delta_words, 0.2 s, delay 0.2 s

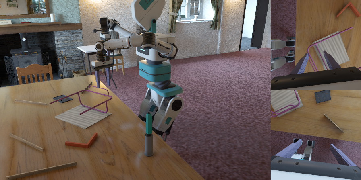R -244 392 1901, 0 100 0, -42 0 91, 128. L -217 506 1471, 0 100 0, -78 0 -63, 68. Base. Camera 1477, -1 35 94, 100 2 0

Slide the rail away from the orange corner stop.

R up 1 tipaway 0 L left 46 down 6 away 79 ccw 12 close 18
